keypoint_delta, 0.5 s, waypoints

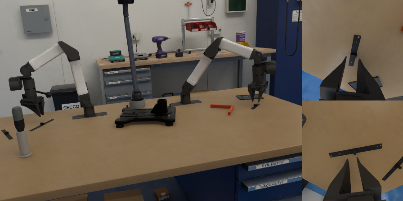R -629 428 1463, 0 100 0, -31 0 -95, 22. L 571 451 1553, 10 99 13, -78 0 62, 32. Camera 1251, -2 26 97, 100 6 0

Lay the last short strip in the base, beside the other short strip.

R500500500500499500500499500 L499521502499500500501500503
